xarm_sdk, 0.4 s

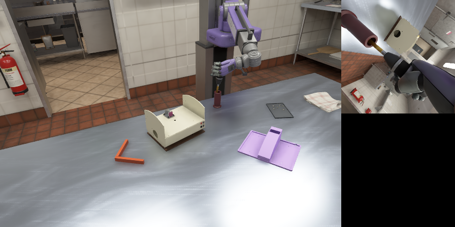R 462 -391 215, -84 -53 -11, 54 -82 -20, 0, tips 35 65 101, 19 33 78, 6 29 74, -9 25 70, -20 28 66. Base. Camera 1527 -991 711, -80 26 -53, 35 93 -6
arm.set_servo_cartesian([462.0, -390.9, 215.3, -118.9, 76.7, 93.8])
arm.set_gripper_position(0)
arm.move_thumb(34.6, 64.5, 101.4)
arm.move_index(19.3, 33.1, 78.3)
arm.move_middle(5.8, 28.7, 74.1)
arm.move_ring(-8.6, 25.5, 70.0)
arm.move_little(-19.8, 28.0, 65.8)
base.move(0.0, 0.0, 0.0)

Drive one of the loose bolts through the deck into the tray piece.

arm.set_servo_cartesian([461.7, -392.4, 264.6, -118.5, 77.0, 94.1])
arm.move_thumb(31.6, 74.5, 96.4)
arm.move_index(19.3, 30.1, 58.1)
arm.move_middle(4.8, 28.7, 70.1)
arm.move_ring(-8.4, 26.7, 60.9)
arm.move_little(-16.7, 28.2, 57.2)
base.move(-0.1, -0.1, 0.0)
